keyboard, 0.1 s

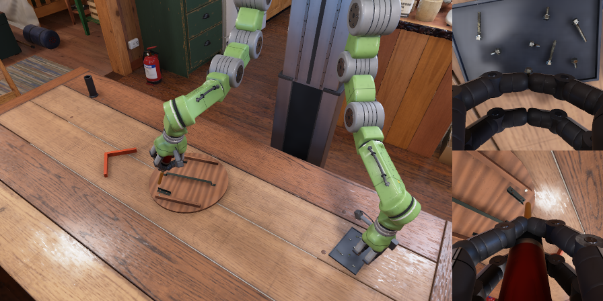R -198 727 737, -30 93 22, -88 -18 -45, 0, tips 19 -6 146, 18 6 145, -18 9 146, -18 -11 146. L 435 920 522, -3 100 3, 82 1 57, 0, tips 18 7 131, 18 -7 131, -18 -6 131, -18 6 131. Base. Camera 1710, 0 68 74, 100 0 0

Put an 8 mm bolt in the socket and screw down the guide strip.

R> d9 r3 k1 l1 L> a15 r5 w8 i2 q1 j2
